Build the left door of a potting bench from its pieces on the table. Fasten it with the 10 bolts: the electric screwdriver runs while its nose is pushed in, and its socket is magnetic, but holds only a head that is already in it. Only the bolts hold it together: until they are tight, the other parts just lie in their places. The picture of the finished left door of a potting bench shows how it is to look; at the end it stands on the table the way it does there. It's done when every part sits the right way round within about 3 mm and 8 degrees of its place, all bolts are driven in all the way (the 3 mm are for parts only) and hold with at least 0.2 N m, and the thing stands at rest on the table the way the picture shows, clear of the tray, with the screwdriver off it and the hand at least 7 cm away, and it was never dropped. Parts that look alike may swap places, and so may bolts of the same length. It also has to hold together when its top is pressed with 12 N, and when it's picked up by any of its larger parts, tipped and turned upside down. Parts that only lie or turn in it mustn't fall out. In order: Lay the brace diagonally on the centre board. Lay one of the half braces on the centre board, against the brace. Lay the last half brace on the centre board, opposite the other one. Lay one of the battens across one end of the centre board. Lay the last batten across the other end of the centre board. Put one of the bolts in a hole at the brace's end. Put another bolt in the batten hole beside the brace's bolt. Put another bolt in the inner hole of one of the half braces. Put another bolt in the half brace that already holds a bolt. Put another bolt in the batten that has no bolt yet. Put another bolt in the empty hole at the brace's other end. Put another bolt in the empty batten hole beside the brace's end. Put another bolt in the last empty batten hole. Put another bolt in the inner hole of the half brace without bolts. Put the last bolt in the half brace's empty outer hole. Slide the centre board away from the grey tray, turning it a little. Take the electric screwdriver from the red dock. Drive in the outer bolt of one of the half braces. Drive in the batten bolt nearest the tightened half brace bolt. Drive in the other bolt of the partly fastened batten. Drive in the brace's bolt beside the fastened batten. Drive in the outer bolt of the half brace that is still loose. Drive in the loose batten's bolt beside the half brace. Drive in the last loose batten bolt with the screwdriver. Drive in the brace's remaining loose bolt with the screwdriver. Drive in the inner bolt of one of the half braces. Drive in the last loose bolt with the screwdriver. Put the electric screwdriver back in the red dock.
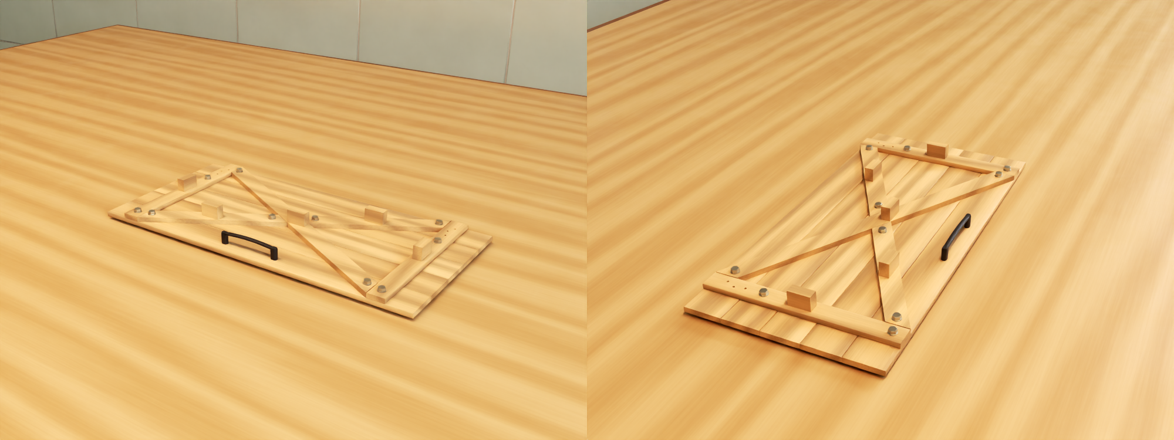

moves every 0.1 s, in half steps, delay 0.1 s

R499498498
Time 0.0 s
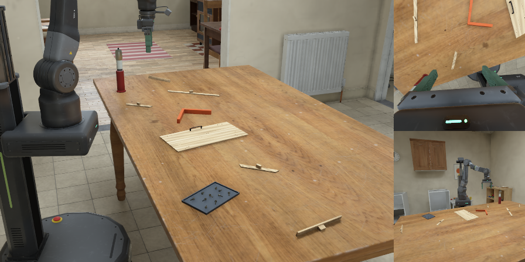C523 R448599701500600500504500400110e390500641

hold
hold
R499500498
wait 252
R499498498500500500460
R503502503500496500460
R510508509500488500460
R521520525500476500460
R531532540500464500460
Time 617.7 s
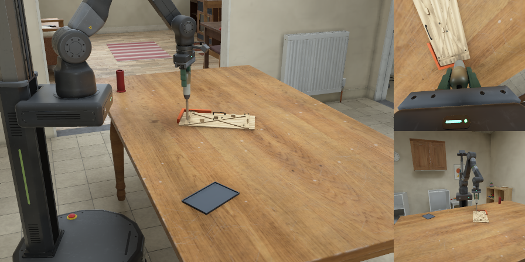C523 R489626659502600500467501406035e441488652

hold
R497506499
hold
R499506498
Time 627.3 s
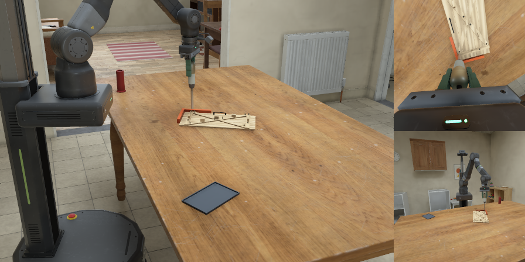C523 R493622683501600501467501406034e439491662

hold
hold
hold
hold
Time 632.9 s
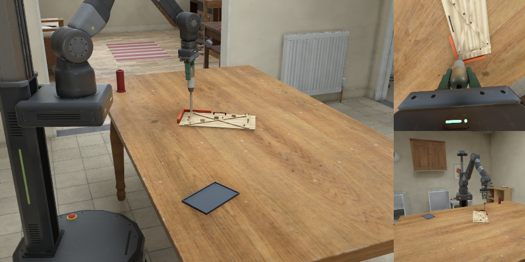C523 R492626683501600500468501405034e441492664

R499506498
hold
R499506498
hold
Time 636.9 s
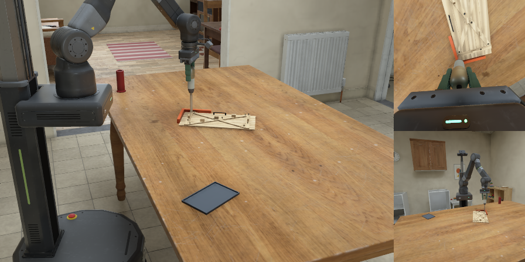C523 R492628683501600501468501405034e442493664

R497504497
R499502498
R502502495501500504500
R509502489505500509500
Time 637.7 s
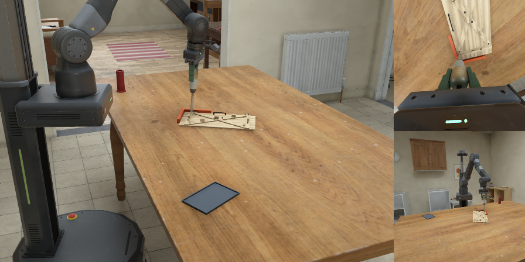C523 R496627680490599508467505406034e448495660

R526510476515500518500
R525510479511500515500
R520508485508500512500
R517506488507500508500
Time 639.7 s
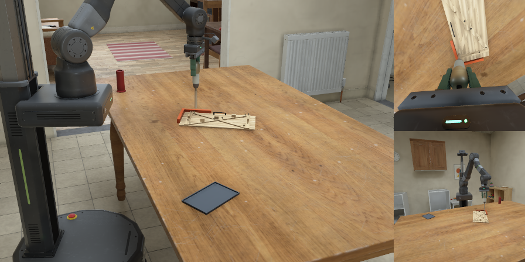C523 R497622681500600501467501405034e442492660

R497502497500500500500
hold
hold
hold
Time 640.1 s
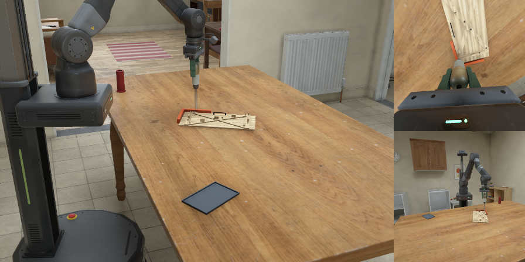C523 R497622681501600501467501405034e442492661

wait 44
R497498497
R493500498
R489502499
R489502499
R494504500
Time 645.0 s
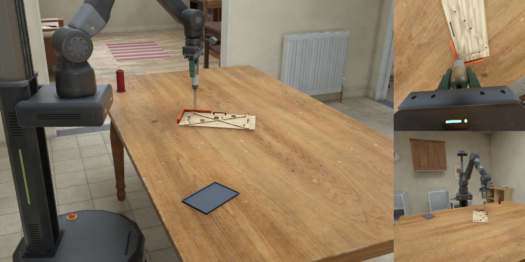C523 R496623681501600501467501405034e442492661

R497504499
R497504499
R497502499
R497502499
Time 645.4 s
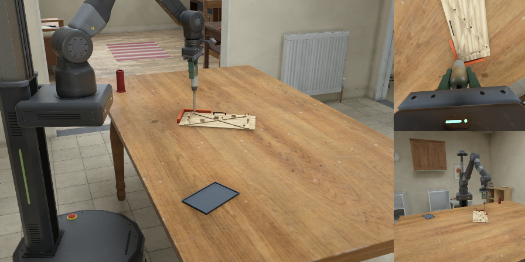C523 R495625681500600501467501405034e442492662

R497502499500500500500
R497504499
R497506499
R497508499
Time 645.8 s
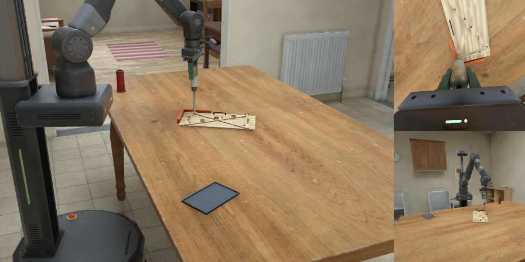C523 R495625682501600501467501405034e442493662

R497508499
R499508498
hold
R499506498
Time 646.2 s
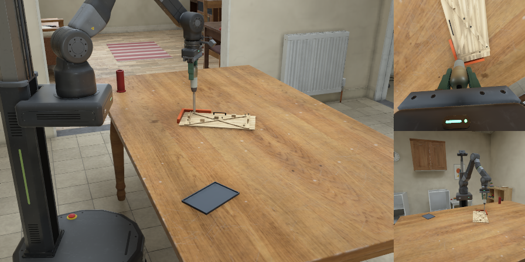C523 R495626682500600500468500405034e443493663

R497508499
hold
hold
hold
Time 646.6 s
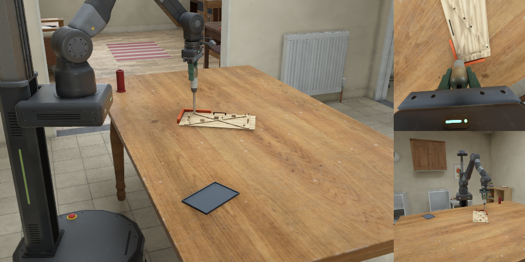C523 R495626682500600500467500405034e443494663

R499504496
hold
hold
hold
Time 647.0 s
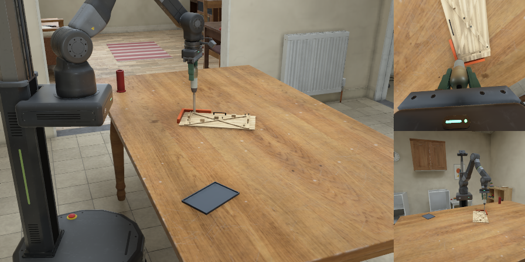C523 R495626681500600501467501405034e443494663

R497506499
hold
R499506498
R499506498
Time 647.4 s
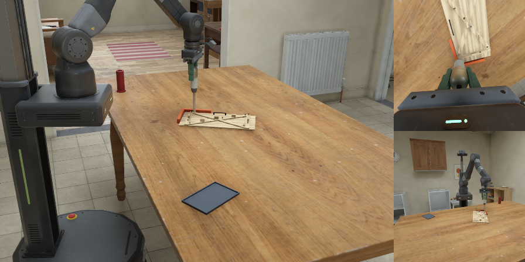C523 R495627681500600501467501405034e443494663

hold
hold
R499506498
hold
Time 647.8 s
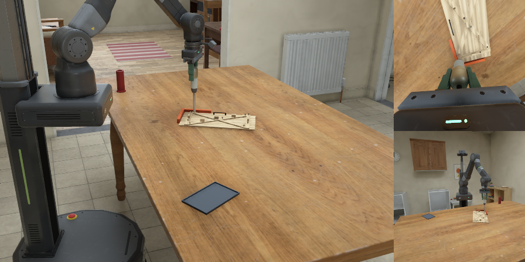C523 R495627681500600501467501405034e443494663

R499506498
R499508496
hold
hold
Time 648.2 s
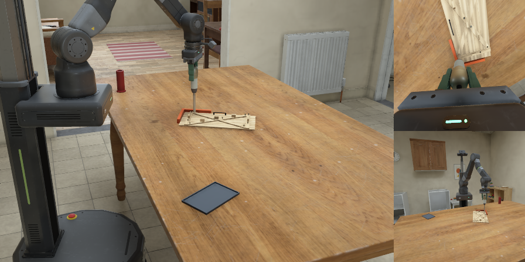C523 R495627681500600501467501405034e444494663

hold
hold
hold
R497506499
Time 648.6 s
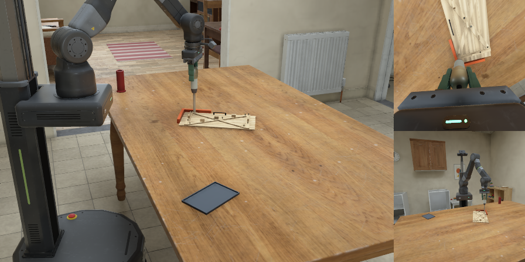C523 R495627681500600501467501405034e444494663

hold
hold
R499506496
R499508496
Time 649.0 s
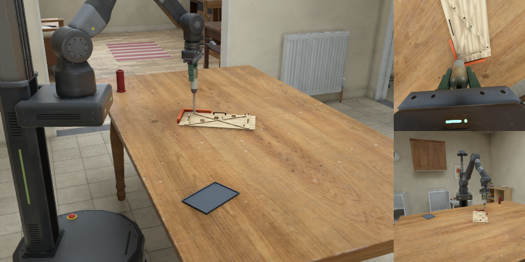C523 R495627681500600501467501405034e444494663

hold
R499508498
hold
hold
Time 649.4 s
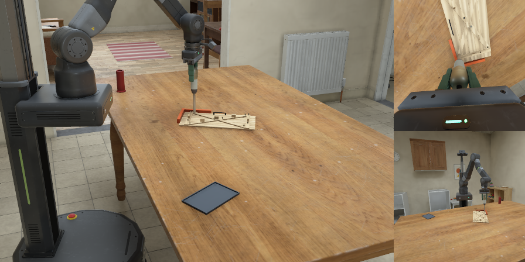C523 R495628681500600501467501405034e444494663

hold
hold
hold
hold
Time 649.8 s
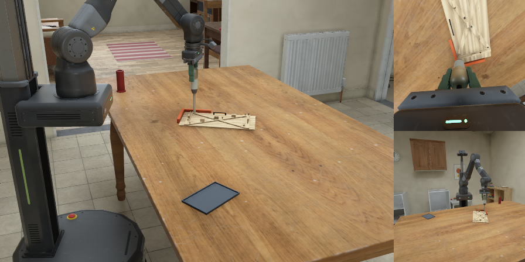C523 R495628681500600501468501405034e444494663

hold
hold
hold
hold
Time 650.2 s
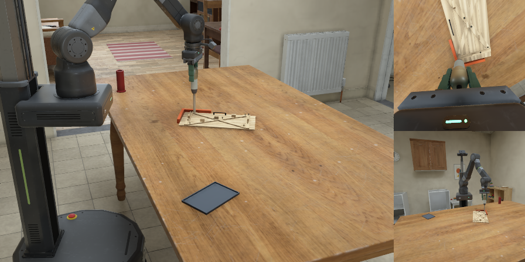C523 R495628681500600501467501405034e444494663

hold
R497504499
R499502498500500500500
R504500492504500505500
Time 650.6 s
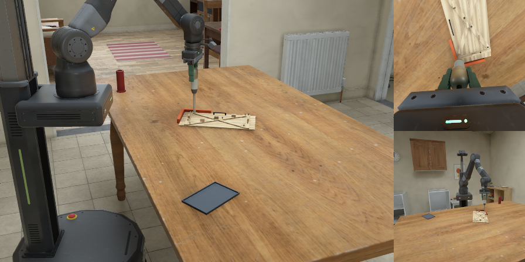C523 R495628681500600501467501405034e444494663

R510500486508500510500
R516504480511500515500
R521506476515500520500
R527506474515502520500
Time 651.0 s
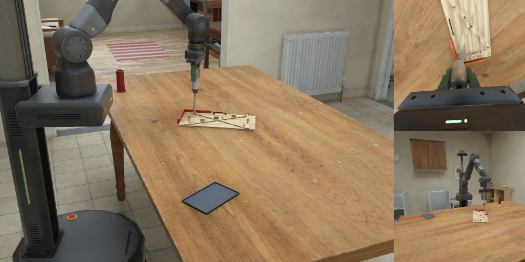C523 R498627679493600506468504405034e448495660

R529506473515502520500
R527508474514500516500
R525510475511500515500
R521510480508500510500
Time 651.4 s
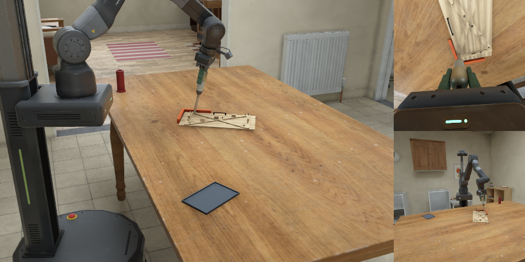C523 R504628675476595519466511406034e458501654

R516506484504500507500
R507502489501500502500
R500496494
R499490496
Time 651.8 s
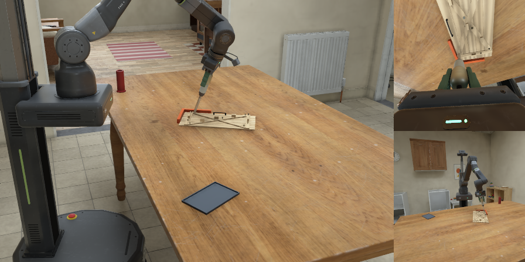C523 R507629672468591525465514407034e464505650

R504484499497500497500
R518478502497500497500
R537476502493500492500
R562480502489500487500
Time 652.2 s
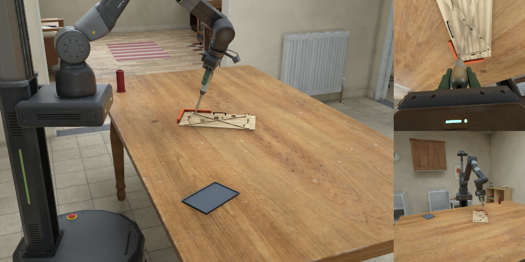C523 R509626672471593523466512407034e463504651

R585482503487500481500
R604488502484500478500
R611492502482500477500
R608494501483500476500
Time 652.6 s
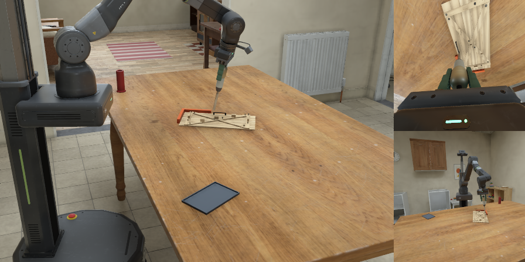C523 R526623673483598514467507406034e465508653

R597494501484500478500
R575496498488500483500
R551498495492500488500
R528500495496500493500
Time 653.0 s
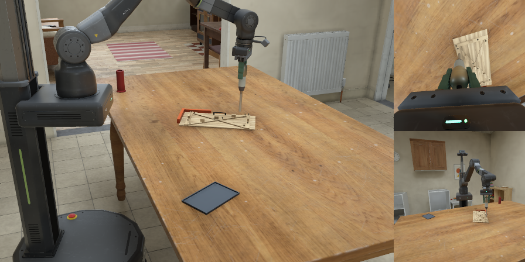C523 R547622674497600502467501405034e471516657

R511500496499500496500
hold
hold
R497498499
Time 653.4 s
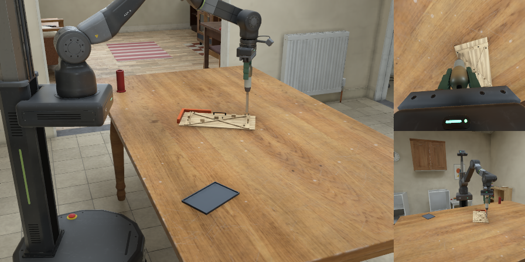C523 R551623673500600500468500405034e472518657

hold
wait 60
R496498499
R492500501
R488500502
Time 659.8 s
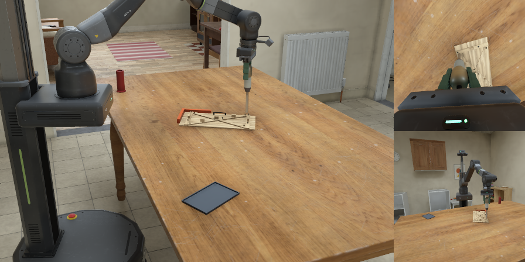C523 R551623673500600500468500405034e472518658

R490500501
R496500499
R499502498
R499504498
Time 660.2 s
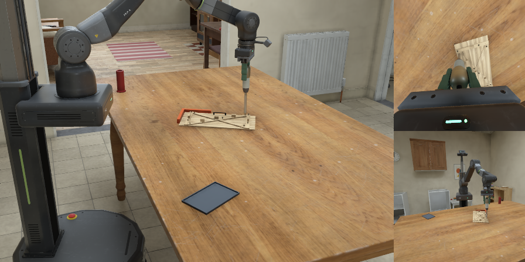C523 R550624674500600500468500405034e472518658

R499502498
R497502499
R497502499
R497504499
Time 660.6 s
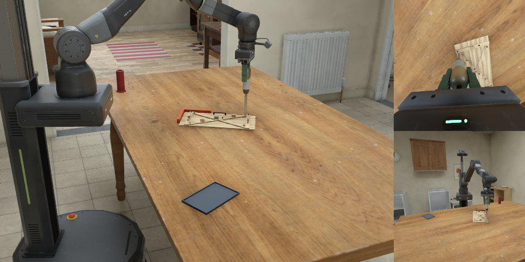C523 R550625674500600500468500405034e472519658

R497506497
R497508497
R497508497
R495508498
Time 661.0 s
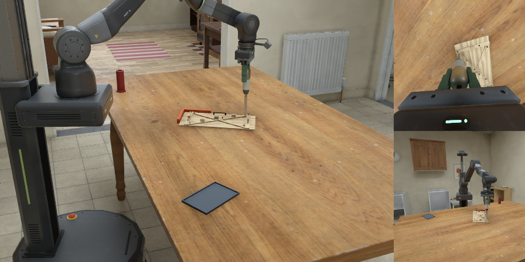C523 R550626674501600501468501405034e472519658

R497506497
R499506498
hold
R499508498
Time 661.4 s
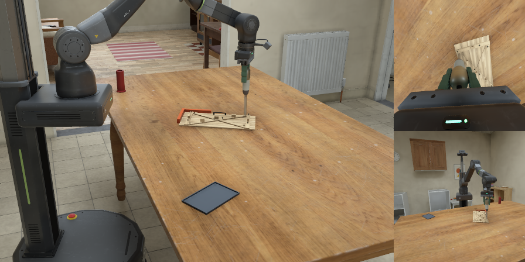C523 R550626674500600501468501405034e472519658

hold
hold
hold
hold
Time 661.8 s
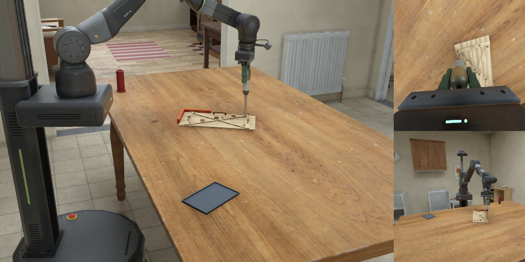C523 R550626674500600501468501405034e473520658

R497508499
hold
R499508498
hold
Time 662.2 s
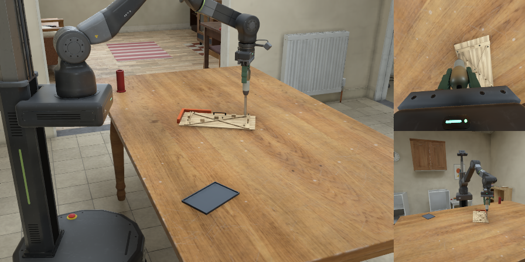C523 R550627674500600500468500405034e473520658

R499508496
hold
R499508496
hold
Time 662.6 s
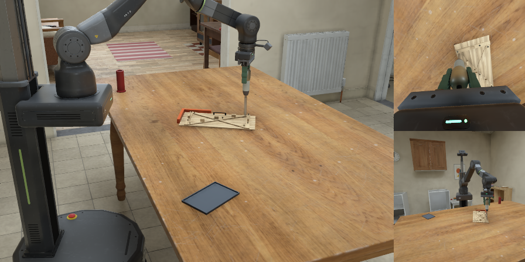C523 R550627674500600501468501405034e473520658

hold
hold
hold
R499508496
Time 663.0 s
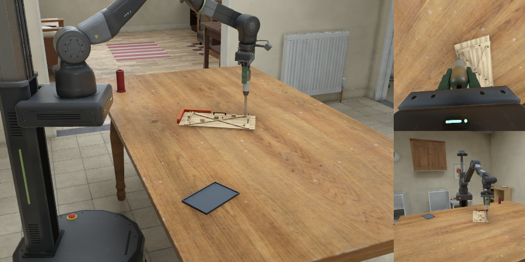C523 R550627674500600501468501405034e473520658

hold
hold
R499508496
hold
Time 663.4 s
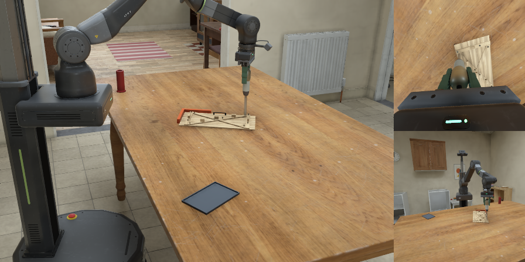C523 R550627674500600501468501405034e473520658

hold
R499508498
hold
R497508497
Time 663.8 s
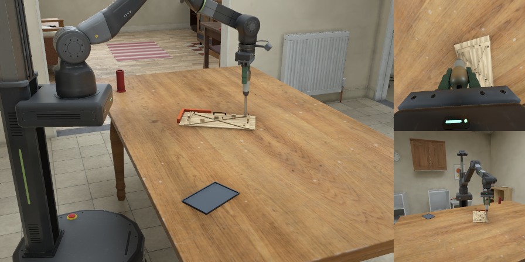C523 R550627674500600501468501405034e473520658

R497510497
hold
hold
hold
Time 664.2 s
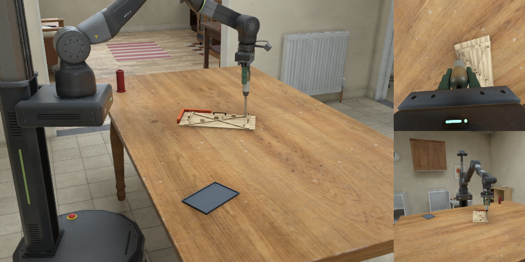C523 R550628674500600501468501405034e473520658

hold
R497508497
hold
hold
